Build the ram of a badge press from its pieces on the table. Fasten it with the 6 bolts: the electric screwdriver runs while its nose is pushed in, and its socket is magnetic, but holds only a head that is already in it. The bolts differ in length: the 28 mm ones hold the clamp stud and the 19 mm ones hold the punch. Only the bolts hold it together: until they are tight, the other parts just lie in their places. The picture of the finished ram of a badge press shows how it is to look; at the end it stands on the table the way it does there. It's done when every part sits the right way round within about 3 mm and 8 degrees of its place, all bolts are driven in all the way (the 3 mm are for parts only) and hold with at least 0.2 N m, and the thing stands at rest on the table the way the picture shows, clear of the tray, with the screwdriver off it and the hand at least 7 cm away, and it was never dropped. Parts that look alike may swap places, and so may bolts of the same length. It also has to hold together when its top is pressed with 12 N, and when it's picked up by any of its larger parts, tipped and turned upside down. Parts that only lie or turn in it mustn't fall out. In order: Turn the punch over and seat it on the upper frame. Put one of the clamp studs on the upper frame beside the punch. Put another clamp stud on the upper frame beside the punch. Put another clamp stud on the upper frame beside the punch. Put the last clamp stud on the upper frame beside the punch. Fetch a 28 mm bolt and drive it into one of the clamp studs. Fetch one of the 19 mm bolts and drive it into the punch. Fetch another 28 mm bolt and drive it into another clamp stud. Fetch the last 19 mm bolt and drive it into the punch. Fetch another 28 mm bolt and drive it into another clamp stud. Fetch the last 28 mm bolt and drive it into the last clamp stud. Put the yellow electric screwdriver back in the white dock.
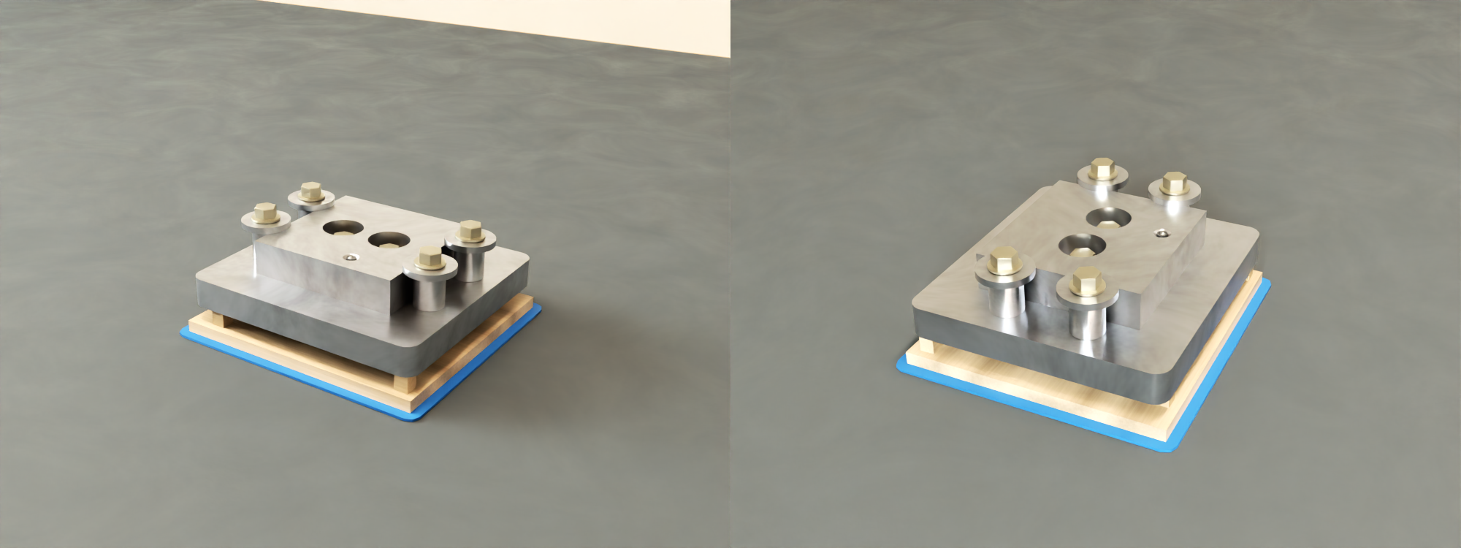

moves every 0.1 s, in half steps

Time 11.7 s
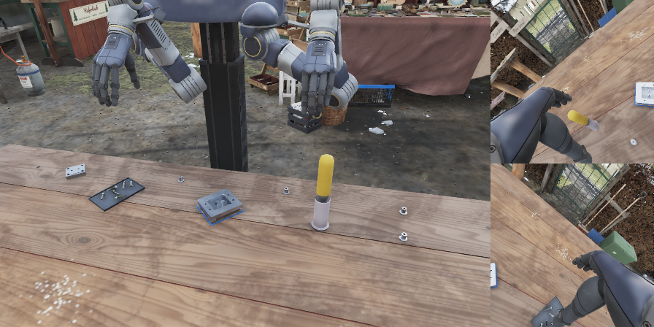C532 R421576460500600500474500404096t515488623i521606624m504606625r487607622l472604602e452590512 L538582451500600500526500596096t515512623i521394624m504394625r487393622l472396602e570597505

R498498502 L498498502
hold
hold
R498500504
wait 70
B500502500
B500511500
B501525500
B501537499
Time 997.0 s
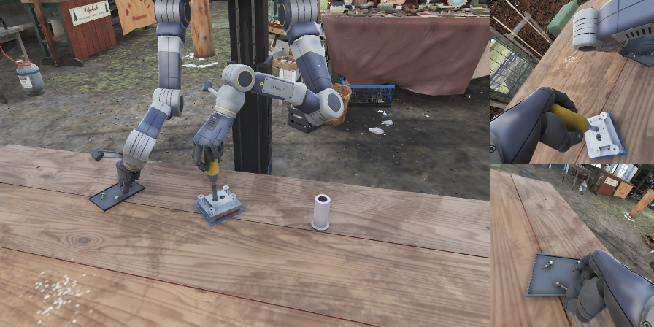C532 R399658466476597489456500590004t517533606i518561608m507544574r490540566l479539560e432609524 L473623447503600503571496570028t515476624i523433624m506433623r490457556l479458551e556604490

R489514493500496500500
R487520491500496500500
R487522493500496500500
R491522495
R496520498
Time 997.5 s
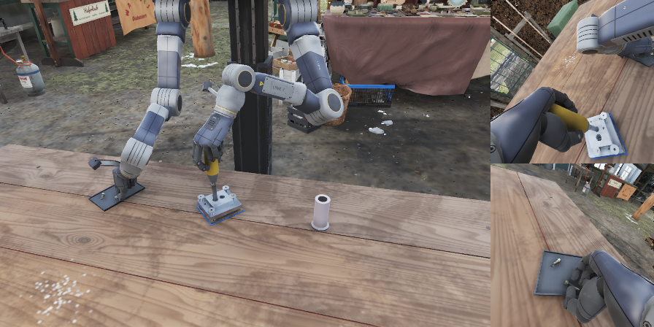C532 R396663464477597488453500588004t517533606i518561608m507544574r490540566l479539560e431608522 L473623447503600503571495570028t515476624i523433624m506433623r490457556l479458551e556604490

R500516502
R500512504
R498512504
Rt500500502
Rt500501501i501497498m500500499r500500499l500500499
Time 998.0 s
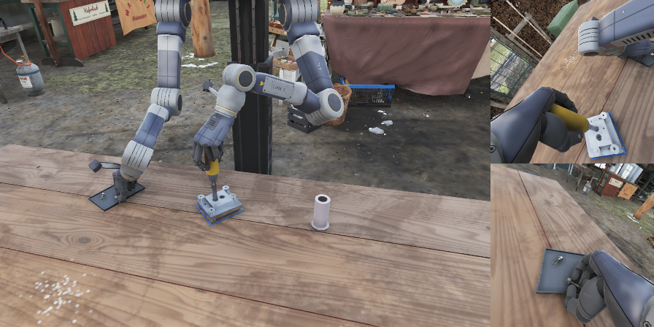C532 R396665464477596487453500588003t518534604i518561608m507544574r490540566l479539560e431608522 L473623447503600503571496570028t515476624i523433624m506432623r490457556l479458551e556604490

Rt500503500i501495497m500500497r500500497l500500498
R499510506t500504500i501494497l500500497
Rt500504500m500500497r500500497l501500497
Ri500497500m500500497r500500497
Rt500500502i500500501m500500497r500500497l501501498
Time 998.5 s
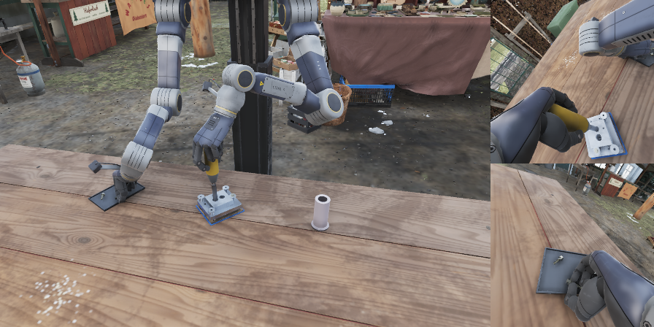C532 R395665464477597488453500588000t518539603i519555605m507544570r490540562l479539556e431608522 L473623447503600503571496570028t515476624i523433624m506432623r490457556l479458551e556604490

Rt500502501i500498500m500500497r500500497l500500498
Rm500500497r500500497l500500498
Rm500500497l500500498
Rt500503500i501497499m500500497r500501498l500501498
Ri501496499m500500497
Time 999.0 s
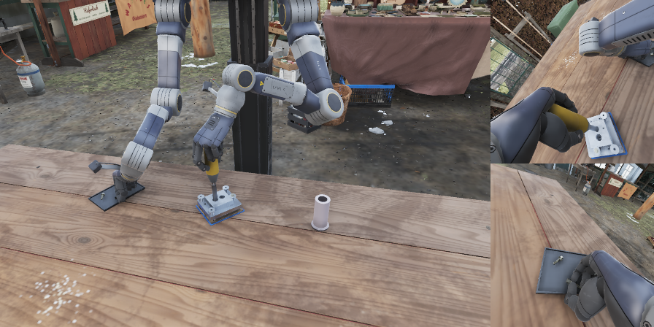C532 R395665464477596488453500588000t519539604i519555606m507544566r491540559l479540553e431608522 L473623447503600503571496570028t515476624i523433624m506432623r490457556l479458551e556604490

Rm500501498r499501498l500501499
Rl500501499
Rt499504499m500501499r499501499
Rl500501499
Rr500502499
Rt500504499i500496498
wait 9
Li499512496
hold
hold
L500508504
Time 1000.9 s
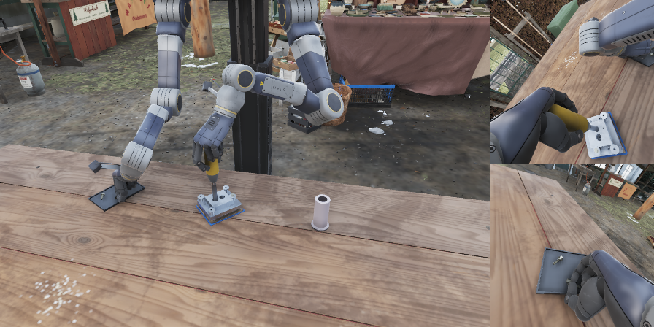C532 R395665464477596488453500588000t518540604i519554606m507545563r490543556l478542551e431608522 L473623447503600503571496570028t515476624i523433624m506432623r490457556l479458551e556604490

hold
hold
L500506502
hold
hold
hold
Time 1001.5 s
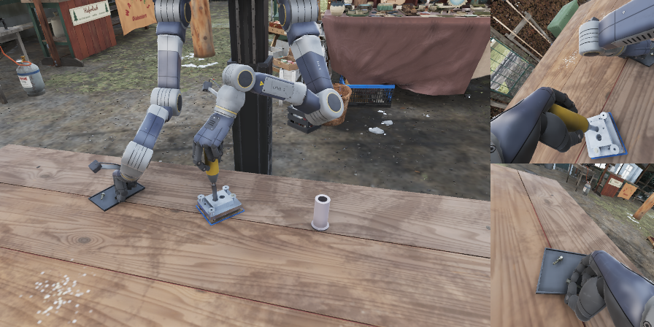C532 R395665464477596488453500588000t518540604i519554606m507545563r490543556l478542551e431608522 L473623447503600503571496570028t515476624i523433624m506432623r490457556l479458551e556604490

Le468532538
hold
hold
hold
Lt501473491
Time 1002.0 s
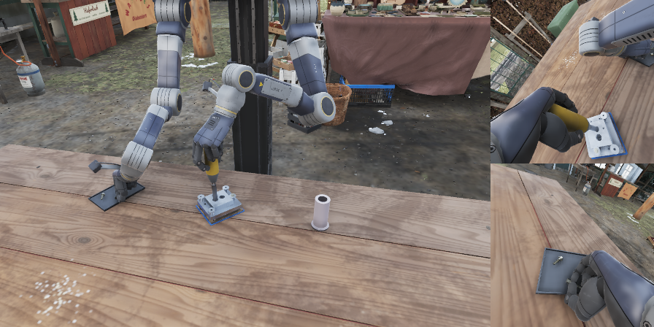C532 R395665464477596488453500588000t518540604i519554606m507545563r490543556l478542551e431608522 L473623447503600503571496570028t515476624i523433624m506432622r490457556l479458551e551608494

Lt502470490i498514496m500512496
Lt502469489
hold
Lm499513495
hold
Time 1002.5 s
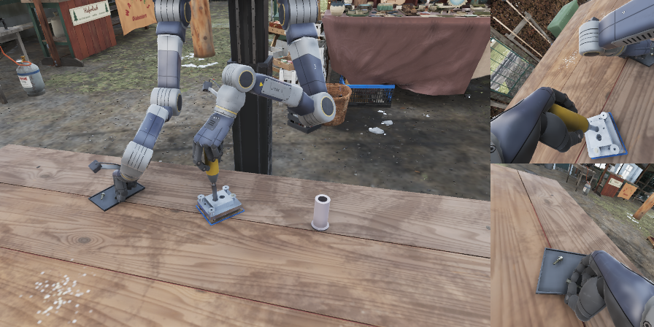C532 R395665464477596488453500588000t518540604i519554606m507545563r490543556l478542551e431608522 L473623447503600503571496570028t516476624i522433624m507432623r490457556l479458551e551608494

hold
hold
hold
hold
L500508502
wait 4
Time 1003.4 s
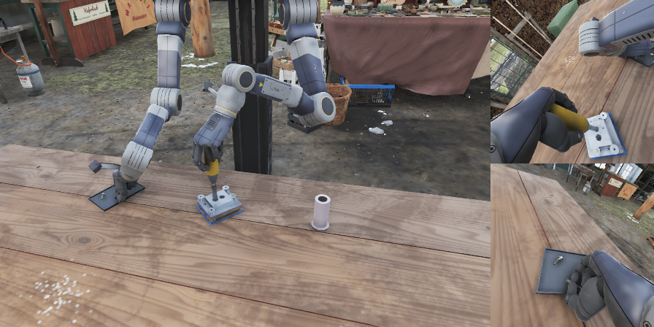C532 R395665464477596488453500588000t518540604i519554606m507545563r490543556l478542551e431608522 L473623447503600503571496570028t515476624i522433624m506433623r490457556l479458551e551608494

Le471524532
hold
hold
hold
hold
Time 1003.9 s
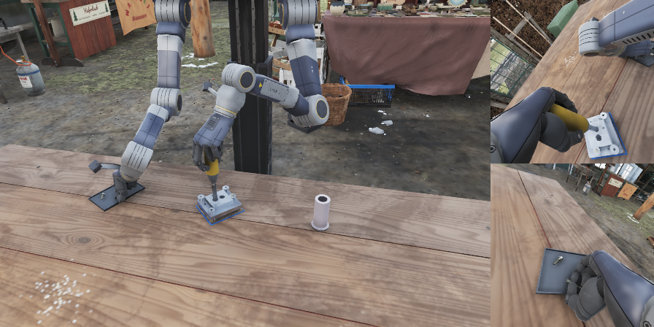C532 R395665464477596488453500588000t518540604i519555606m507545563r490543556l478542551e431608522 L473623447503600503571496570028t515476624i522433624m506433623r490457556l479458551e548610497

hold
hold
hold
Rt499503499
hold
hold
hold
hold
Lt501469489
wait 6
Le477516525
hold
hold
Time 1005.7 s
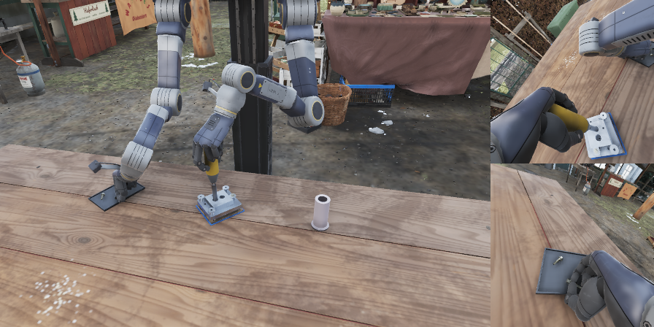C532 R395665464477596488453500588000t518540604i519554606m507545563r490543556l478542551e431608522 L473623447503600503571496570028t515476624i522433624m506433623r490457556l479458551e544612500

L502506502
hold
hold
hold
hold
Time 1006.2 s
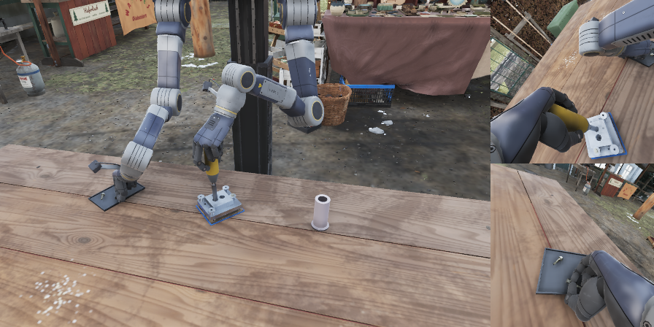C532 R395665464477596488453500588000t518540604i519554606m507545563r490543556l478542551e431608522 L473623447503600503571496570028t515476624i522433624m506433623r490457556l479458551e544612500

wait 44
Li499514495
hold
hold
hold
hold
Lm500513495
hold
hold
L500508504
hold
hold
hold
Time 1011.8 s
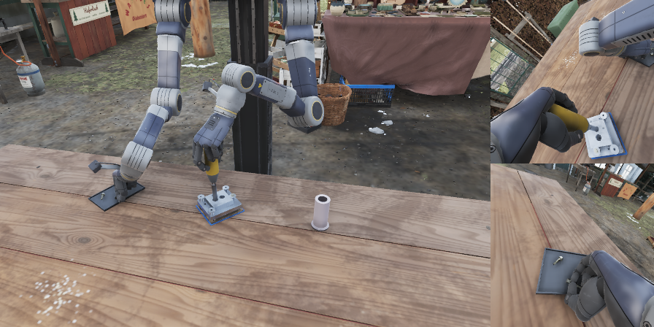C532 R395665464477596488453500588000t518540604i519554606m507545563r490543556l478542551e431608522 L473623447503600503571496570028t515476624i523433624m506433623r490457556l479458551e544612500

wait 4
Rt499503500
hold
hold
hold
Ri501495497
hold
hold
hold
Lt502471490i498513496m500512495
L500510502
Lt502473491
Li499512496m500511496
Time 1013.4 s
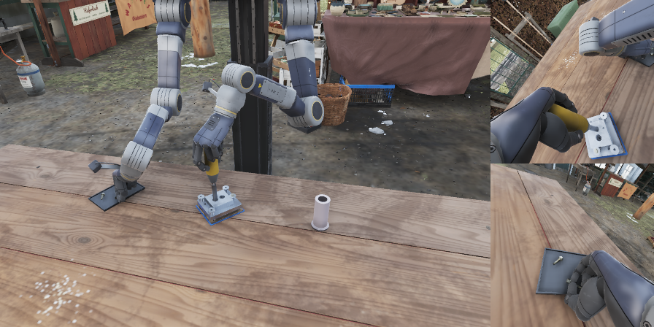C532 R395665464477596488453500588000t518540604i519554606m507545563r490543556l478542551e431608522 L473623447503600503571496570028t515476624i522433624m506433623r490457556l479458551e544612500

hold
Lt501473492
L502512504t501474492m500510496
hold
L500510504i499511497
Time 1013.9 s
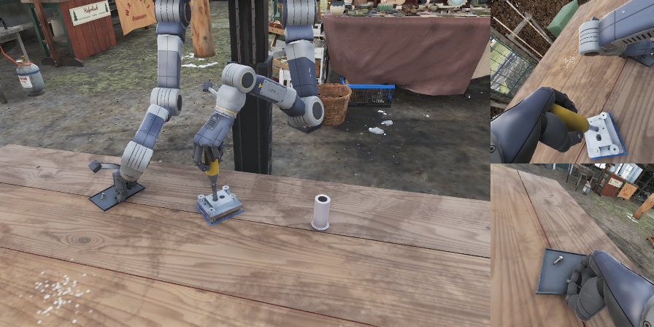C532 R395665464477596488453500588000t518540604i519554606m507545563r490543556l478542551e431608522 L473623447503600503571496570028t515476624i522433624m506433623r490457556l479458551e544612500

hold
hold
hold
hold
L500512502
hold
hold
hold
L500510504
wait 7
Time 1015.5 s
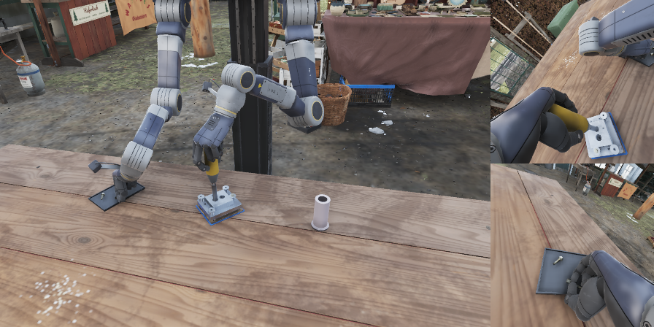C532 R395665464477596488453500588000t518540604i519554606m507545563r490543556l478542551e431608522 L473623447503600503571496570028t515476624i522433624m506433623r490457556l479458551e544612500

Le466518536
hold
L500512504
hold
Rt499501501i500498499m500500501l500500501 Lt502474492
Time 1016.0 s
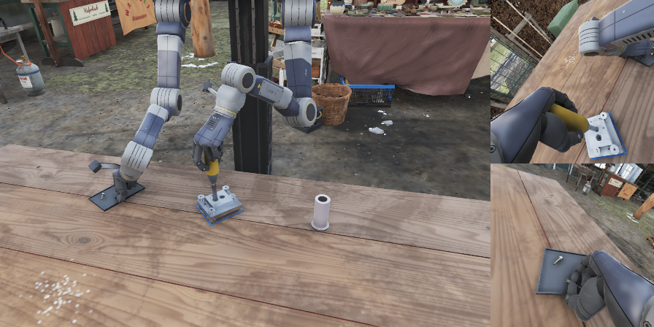C532 R395665464477596488453500588000t518540604i519554606m507545563r490543556l478542551e431608522 L473623447503600503571496570028t515476624i522433624m506433623r490457556l479458551e540614504

Rm500500502r500500502
Rm500499503r500499502l501499502
Rr500499502l501499502
Rr500499502
Rm500500501
Rl500500501
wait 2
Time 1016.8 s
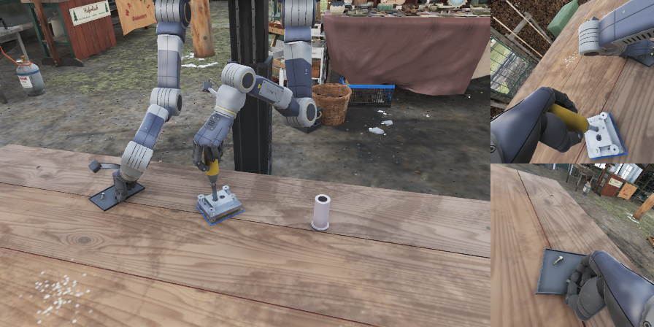C532 R395665464477596488453500588000t518540604i519555607m507544566r490541560l478541554e431608522 L473623447503600503571496570028t515476624i522433624m506433623r490457556l479458551e540614504

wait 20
L502508504
L502502504
L500498504
L500494502t502474492
L500492502
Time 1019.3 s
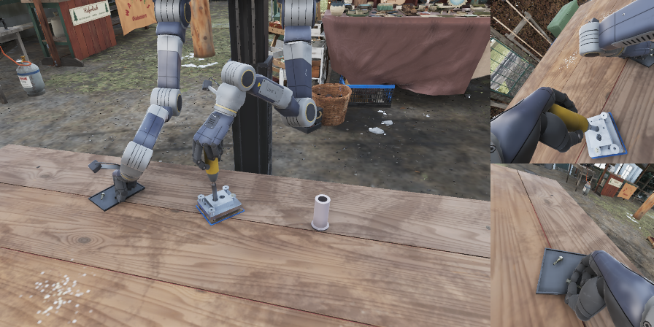C532 R395665464477596488453500588000t518540604i519555607m507544566r490541560l478541554e431608522 L473622447503600503571495570028t515476624i522433624m506432623r490457556l479458551e540614503

hold
hold
hold
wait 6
Lt503475492
hold
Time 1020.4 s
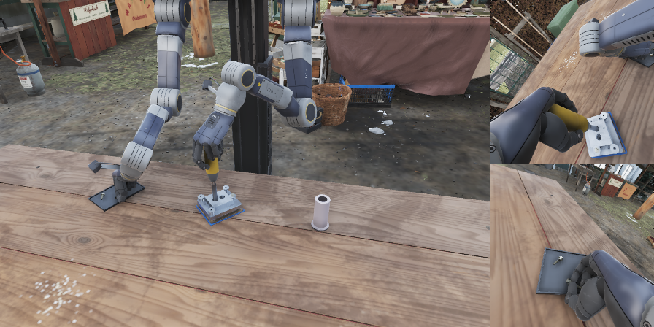C532 R395665464477596488453500588000t518540604i519555607m507544566r490541560l478541554e431608522 L473622447503600503571495570028t515476624i523433624m506432623r490457556l479458551e540614503

hold
L498502502t502475492
L498508502
L500512502
L500512502
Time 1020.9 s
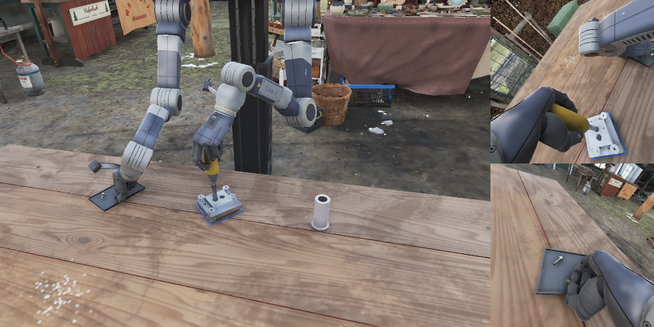C532 R395665464477596488453500588000t518540604i519555607m507544566r490541560l478541554e431608522 L473623447503600503571496570028t516476624i522433624m506432623r490457556l479458551e540614503

hold
Lt498474492i499512496
Lt491475492
hold
L502510502
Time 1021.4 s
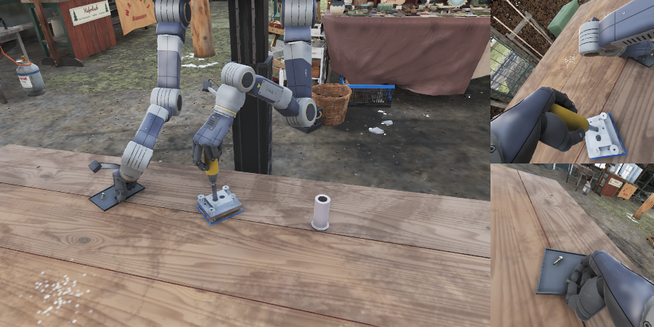C532 R395665464477596488453500588000t518540604i519555607m507544566r490541560l478541554e431608522 L473623447503600503571496570028t519475624i522433624m506433622r490457556l479458551e540614504

L502510502t495475492
hold
Lt494475492
L502510502i499511497
hold
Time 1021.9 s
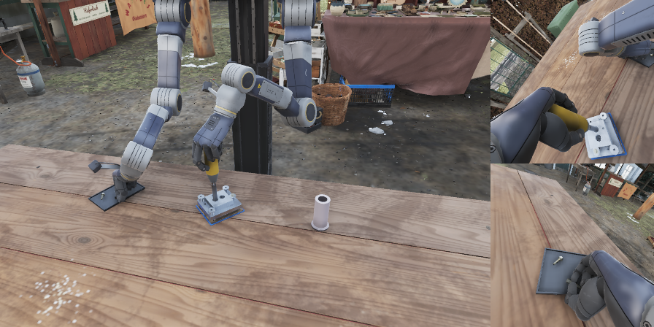C532 R395665464477596488453500588000t518540604i519555607m507544566r490541560l478541554e431608522 L473623447503600503571496570028t518476624i522433624m506433622r490457556l479458551e540614504

hold
Lt494475492
hold
hold
Lt494475492
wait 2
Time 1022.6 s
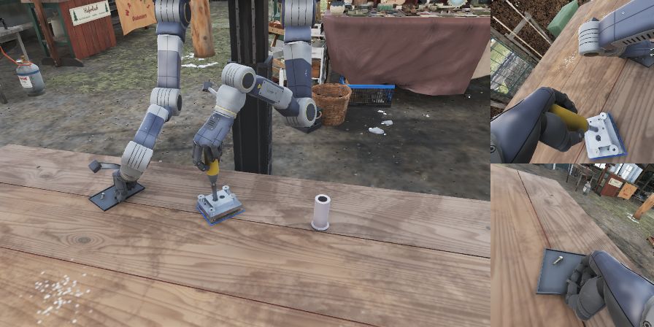C532 R395665464477596488453500588000t518540604i519555607m507544566r490541560l478541554e431608522 L473623447503600503571496570028t518476624i522433624m506432622r490457556l479458551e540614504

Lt493475492
hold
hold
L502510502
hold
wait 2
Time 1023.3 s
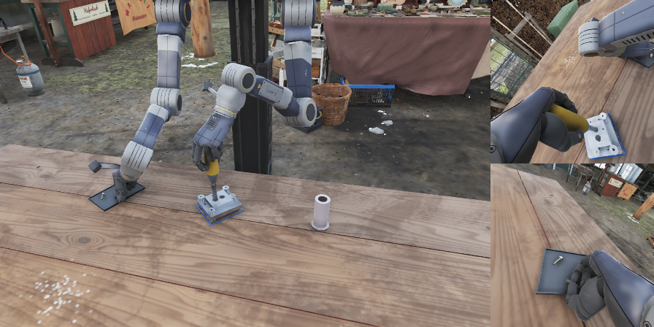C532 R395665464477596488453500588000t518540604i519555607m507544566r490541560l478541554e431608522 L473623447502600503571496570028t517476624i522433624m506432622r490457556l479458551e540614504

Le475510525
hold
hold
Lt494475492r500500499
hold
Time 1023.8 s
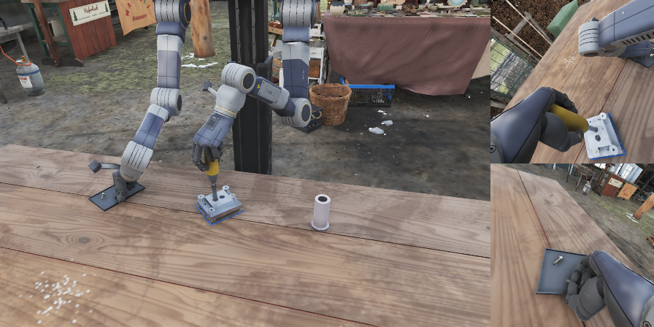C532 R395665464477596488453500588000t518540604i519555607m507544566r490541560l478541554e431608522 L473623447502600504571496570028t516476624i522433624m506432622r490457556l479458551e536615506

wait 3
Lt493474492
hold
hold
Lt493474491
hold
hold
Rt499501500
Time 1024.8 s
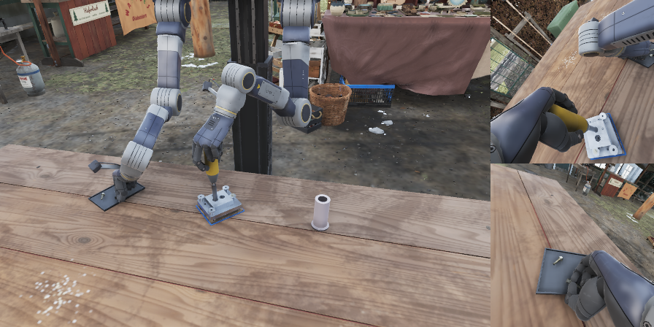C532 R395665464477596488453500588000t518540604i519555606m507544566r490541560l478541554e431608522 L473623447502600504571496570028t516476624i522433624m506432622r490457556l478458551e536615506

hold
hold
hold
hold
hold
Lm500510497
hold
hold
Li499510497
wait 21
Lt494474491
hold
L502512502t496484496i500506499m500506498
Lt499497500i500501500m500501500
Lt500501500i500499500m500499500
hold
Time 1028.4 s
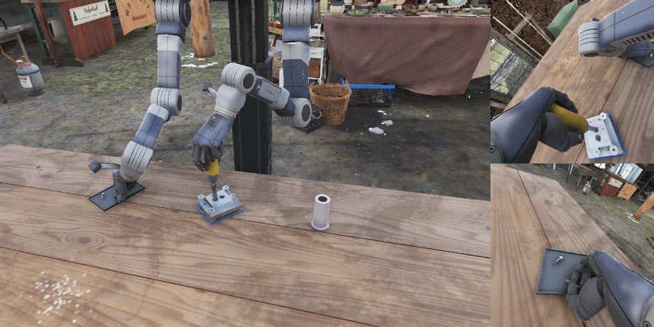C532 R395665464477596488453500588000t518540604i519555606m507544566r490541560l478541554e431608522 L473623447502600503571496570030t517478625i523432624m507432623r490457556l478458551e536615506

L502512502
L504512502500500496500
L504512502497500494500t499490499i501500501m499499502r500503509l500503508
Lt500478495i500506500m499505500r500502507l500502506
Lt501468489i499512497m499510497r500501503l500501502
